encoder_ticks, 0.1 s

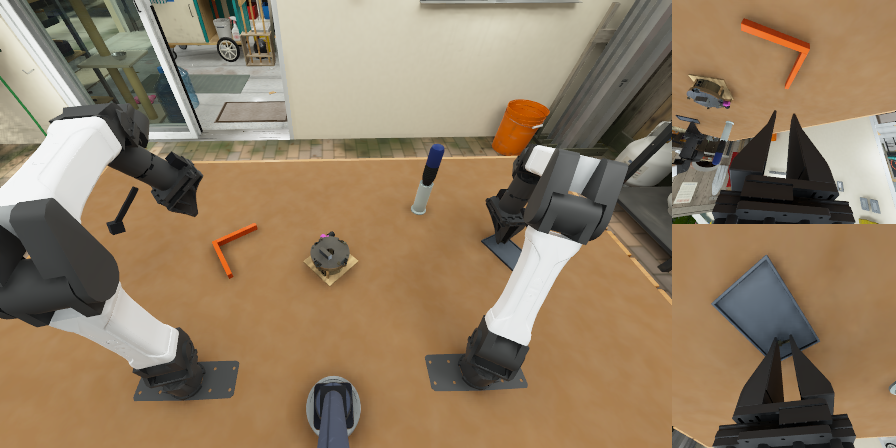R joints -27 35 82 64 90 -29, 387 -489 783, 0 0 -100, -3 100 0, 16. L joints -12 0 91 74 64 -59, 372 322 944, 32 -39 -87, 78 63 1, 21. Camera -82 -2 1403, 66 -2 -75, -3 -100 0
1743,2442,2978,2775,3072,1723,16,1916,2053,3078,2888,2774,1376,21

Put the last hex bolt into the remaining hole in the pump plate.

1725,2451,2962,2780,3072,1865,14,1916,2053,3078,2888,2774,1376,21
